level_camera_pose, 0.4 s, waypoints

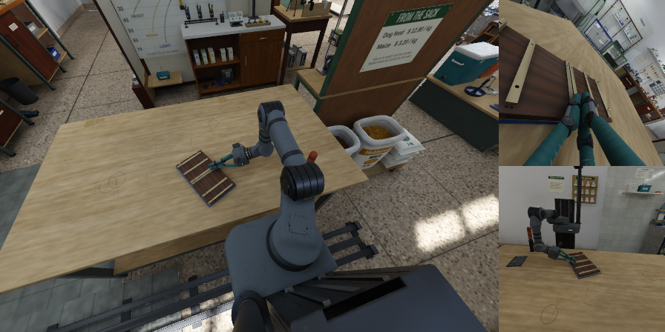R -202 738 500, -94 29 -17, -29 -96 -6, 4. Base. Camera 778, 0 83 56, 100 0 0
R449684375406529483471404494004 B500500500

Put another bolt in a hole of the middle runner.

R449684375406529483471404494019
